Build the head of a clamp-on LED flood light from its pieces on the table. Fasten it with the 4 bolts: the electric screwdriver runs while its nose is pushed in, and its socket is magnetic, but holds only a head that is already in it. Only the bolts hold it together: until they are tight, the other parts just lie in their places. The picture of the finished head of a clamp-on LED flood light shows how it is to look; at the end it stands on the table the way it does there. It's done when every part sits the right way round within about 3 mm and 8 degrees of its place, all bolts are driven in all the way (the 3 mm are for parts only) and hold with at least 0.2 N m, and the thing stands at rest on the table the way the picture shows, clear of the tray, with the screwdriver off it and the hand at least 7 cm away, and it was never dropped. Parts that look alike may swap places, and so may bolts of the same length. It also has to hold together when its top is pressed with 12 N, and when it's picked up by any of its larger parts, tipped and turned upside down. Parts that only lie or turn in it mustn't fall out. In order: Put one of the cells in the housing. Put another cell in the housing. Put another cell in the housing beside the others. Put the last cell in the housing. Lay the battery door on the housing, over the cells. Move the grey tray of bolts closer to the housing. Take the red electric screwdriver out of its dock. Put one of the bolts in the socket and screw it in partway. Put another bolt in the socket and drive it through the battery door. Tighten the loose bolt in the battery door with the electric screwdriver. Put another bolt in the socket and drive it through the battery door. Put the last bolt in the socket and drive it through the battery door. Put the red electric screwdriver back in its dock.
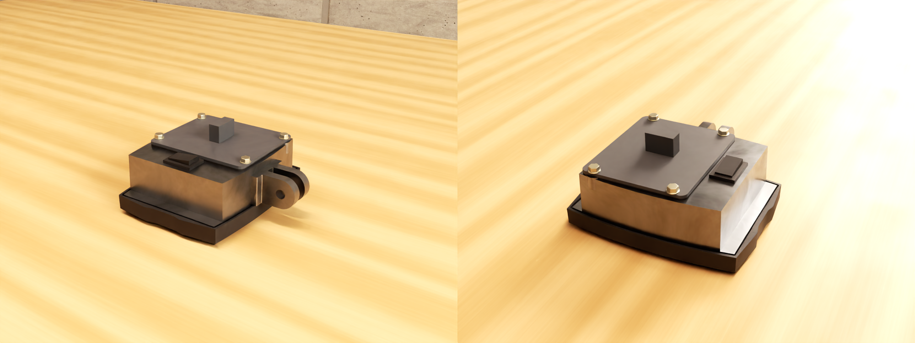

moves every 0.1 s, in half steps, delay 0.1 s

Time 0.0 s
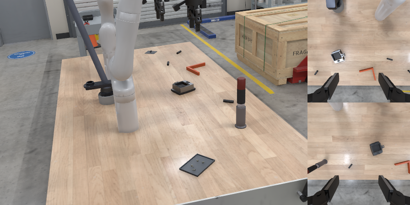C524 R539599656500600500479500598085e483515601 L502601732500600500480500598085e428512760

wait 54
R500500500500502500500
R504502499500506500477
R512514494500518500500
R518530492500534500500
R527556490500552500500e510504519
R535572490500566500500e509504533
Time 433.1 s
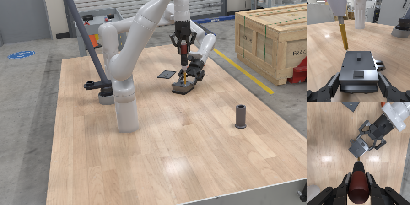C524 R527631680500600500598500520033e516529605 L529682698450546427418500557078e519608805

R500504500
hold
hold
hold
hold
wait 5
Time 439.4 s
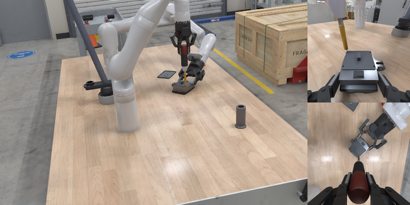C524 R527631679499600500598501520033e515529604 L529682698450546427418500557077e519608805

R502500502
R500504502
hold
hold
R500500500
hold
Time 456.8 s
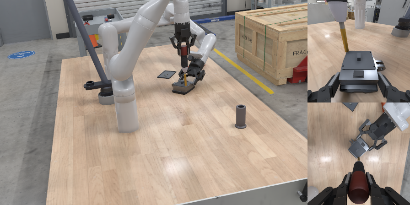C524 R527631680500600500598500520033e514528605 L529682698450547427418501557077e519608805

R500458502
R500468500
R500480500
hold
R500498500
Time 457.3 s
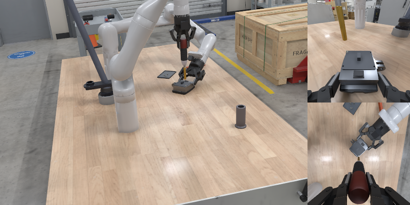C524 R527624680500600500598500520033e513528604 L529682698450547427418501557077e519608805

hold
hold
hold
hold
hold
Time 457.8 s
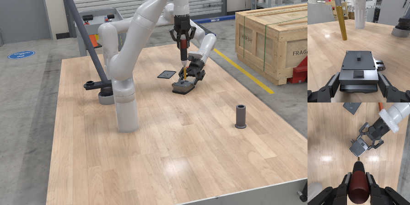C524 R527624680500600500598500520033e513528604 L529682698450547427418501557077e519608805

hold
hold
hold
hold
hold
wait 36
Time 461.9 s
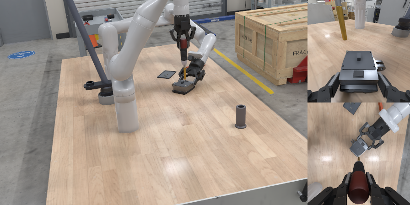C524 R527624680500600500598500520033e513528604 L529682698450547427418501557077e518608805

hold
hold
hold
hold
hold
hold
hold
hold
hold
hold
hold
hold
L497506497
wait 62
R500496500 L497504497
R500492500 L497500497500500500514
R500482500
R502472502
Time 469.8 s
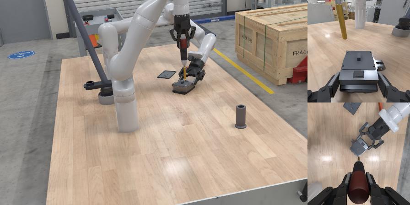C524 R527622680500600500598500520033e512527603 L529682698450547427417501556078e518608805

R502468502 L497498497
R502474502 L500494498
R502484502 L504486501
L505476503
L509470514
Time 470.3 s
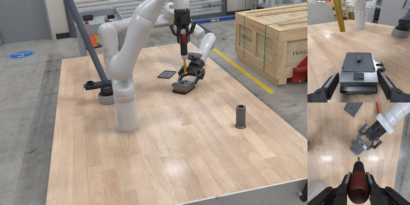C524 R527617680500600500598500520033e511526604 L529679698450547427418501557085e518606805

L515470526502500500460
L517470543504498501460
L512470556510496502460
L499470567524490501460
L478466571540484503460
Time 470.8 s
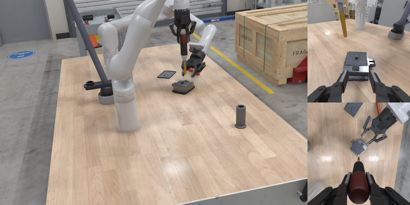C524 R527617680500600500598500520033e511526604 L533672708452551428416497554044e515599809

L462468569553476502462
L453472569559470501500
L450480569560466497500
L454490576559462495500
L455498574555460492500
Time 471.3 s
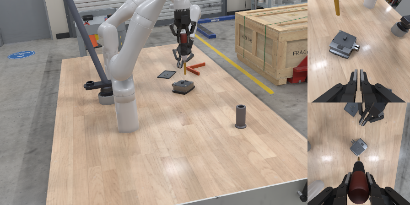C524 R527617680500600500598500520033e511526604 L520665729470584454405475518006e494552804

L460506569550462489500
L463514563546464488500
L465522562541466489500
L470528553534470487500
L472532549530472486500
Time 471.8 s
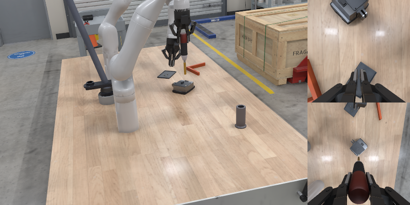C524 R527617680500600500598500520033e511526604 L510670747489598484404485477006e477530785

L473536545526476485500
L472542543522480486500
L476538535517486489500
L485526521
L494512509502498498500
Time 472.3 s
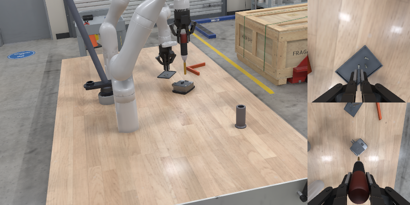C524 R527617680500600500598500520033e511526604 L504679756500600499408499460006e477527773

L497506503
L500502500
hold
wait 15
L500502500
L502504500
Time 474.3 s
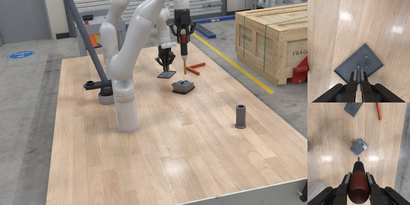C524 R527617680500600500598500520033e511526604 L504680757500600499409499460006e478527772

L500508500502502500500
L502514500
L500516502500502500500
L500514502
L500510500
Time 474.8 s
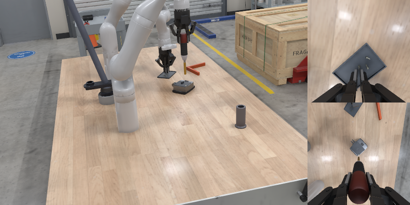C524 R527617680500600500598500520033e511526604 L504683757499600500408499461006e481529771

L500506498
L503502497
L503500495
L501500494
L500502498
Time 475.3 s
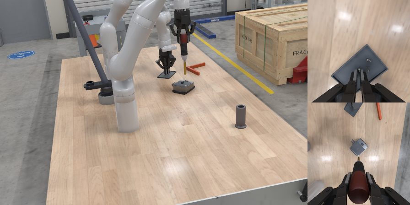C524 R527617680500600500598500520033e511526604 L504684756499600500408499461006e483530770

L500504500
hold
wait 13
L500502500500500500495
hold
hold
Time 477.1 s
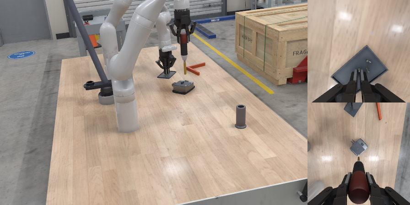C524 R527617680500600500598500520033e511526604 L504684756500600500408500461005e483530769

hold
hold
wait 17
L498500500
L498494498500502500500
L503480495498504502500
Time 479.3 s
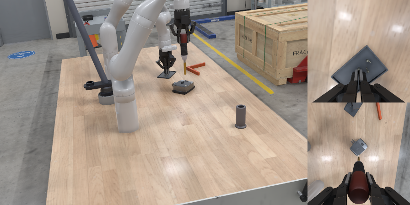C524 R527617680500600500598500520033e511526604 L504684756500600500408500461002e482530770

L509466488495506503500
L516460477486510509500
L517458469478518514500
L523456464472522516500e501528603
L523460460467526517500
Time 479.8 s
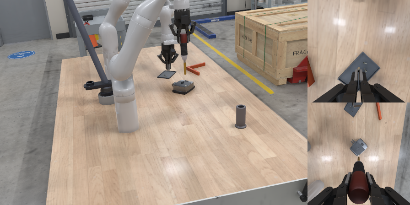C524 R527617680500600500598500520033e511526603 L508673750491599487404488474002e477530785

L525462461463528518500
L527468455457530519500
L530472447449532517500
R500498502 L534482442443534516500
R501498504 L536492441440534513500
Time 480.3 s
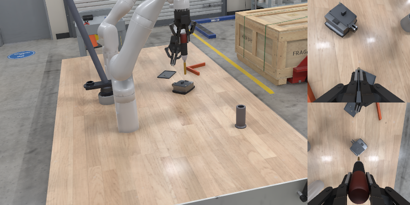C524 R527617680500600500598500520033e511526603 L515665738473587459404473506002e485544805

R502498517 L538500439436532512500
R507498532 L541500436434530510500
R511496550 L541504436433528505500
R515496561 L537506435432524503500
R515500567 L535512438438518502500
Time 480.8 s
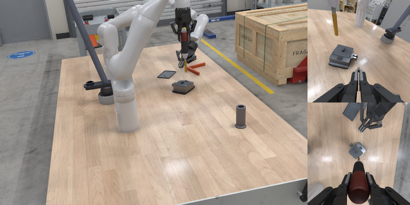C524 R529617690500600500598500520033e515530613 L527665720450547427414485549002e507595819

R517502570 L535518436449512501500
R514502563500498500500 L532522440465506500500
R512500546 L527518453482502500500
R508500528 L520510468492500500500
hold
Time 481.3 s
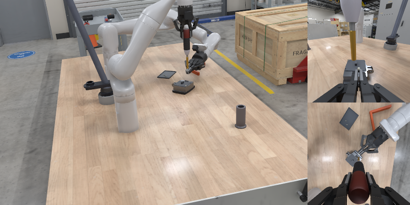C524 R533618704500600499598501521033e520537627 L534669707445525420418500557002e516619810

hold
hold
hold
L500500500
hold
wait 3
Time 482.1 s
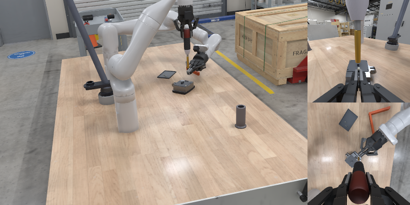C524 R533618704500600500598500521033e520537627 L534669707445525420418500557002e516619809

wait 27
R500502502
R500506502
R497514503
R497518503e510508502
R500516502
R500510498500502500500
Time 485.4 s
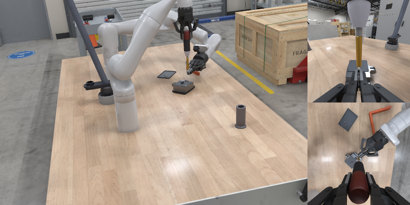C524 R533621705500600500598500521033e521539627 L534669707445525420418500557002e516619809

R500504500500512500500
R500500502500526500500
R500498500500534500500
R498498498500536500500
R500500498500540500500
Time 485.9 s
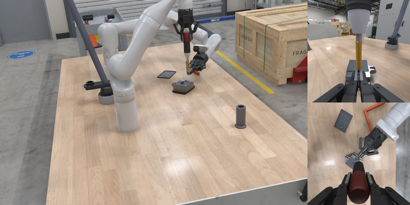C524 R533622705500600499600500505033e520538628 L534669707445525420418500557002e516619809

R500500498500544500500 L500498500
R502498498500554500500e474484504
R502498500500566500500e454474514
R500498500498572500500e437468523
R498498500498572498500e432468528
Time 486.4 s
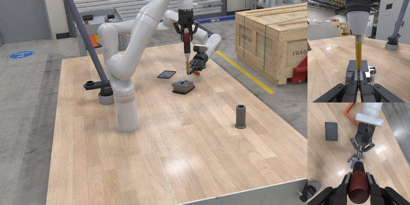C524 R533622705499600500591501459033e514534629 L534669707445525420417500556002e516619810

R498500500498572498500e434474528
R500500500498572500500e438480531
R502500500500566500500e446486531
R502500500500540498500
R500500500500510498500
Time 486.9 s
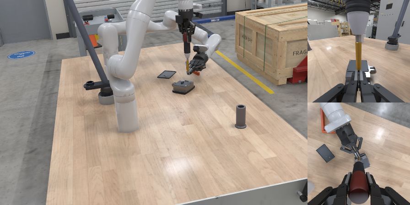C524 R534623704499600500542500409033e496527637 L534669707445525420417500556002e516619810

R500500500500484500500
R502502500500468500500
R502502500500462500500
R500500500500466500500
R502500498500480500500
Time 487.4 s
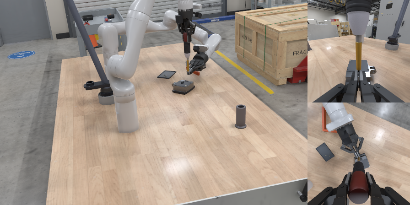C524 R533623705500600499560500420033e498528637 L535669707445525420417500556002e516619809

R502498500
hold
R500498500500500498500
hold
hold
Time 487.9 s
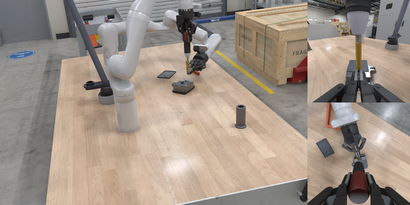C524 R534622705499600499564500424033e498528636 L535669707445525420417500556002e516619809

hold
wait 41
L500500500500500500514
L500500500500500500510
hold
hold
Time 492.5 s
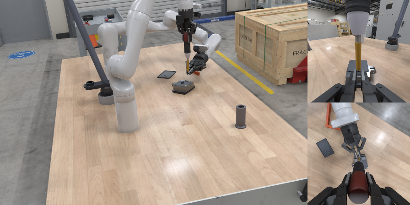C524 R534623705500600499564500423033e498528636 L534669707445525420417500556017e516619809

L500502500500500500540
L500502500500500500540
L500504498500500500540
L499514494505500495540
L495526487512502491538
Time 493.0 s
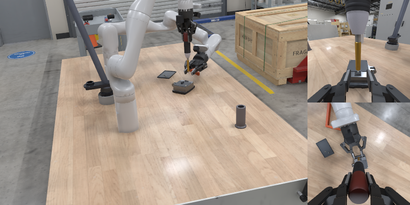C524 R534622705500600499564500424033e498528636 L535669707445525420417500556048e516619809

L489530477520502486500
L486534472526502483500
R498500500 L486532472522500484500
R494500499 L486528478512500491500
R483502494 L490524490507500495500
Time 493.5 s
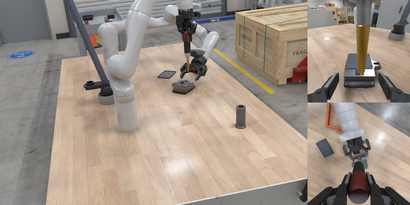C524 R533623705500600499564500424033e498528636 L531678700448545427418500558085e518609805

R472504489 L494516490
R462510487 L497510495
R458514484 L497506497500500500497
R460516485
R466516486 L500500500500500500494
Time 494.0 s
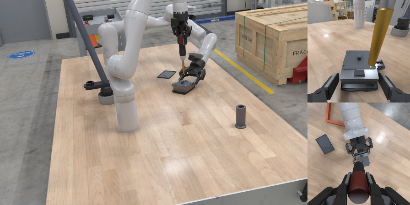C524 R526625702500600500564500423033e493525633 L530681698449547428419500558084e519609804

R477516491
R489514495
R497508497
hold
hold
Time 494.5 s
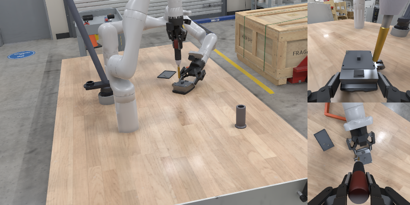C524 R521629700500600499564500424033e491523632 L530682698449547428419500558078e519609804

L502500500500500500491
R500498500
L500500500
L500500500500498500490
hold
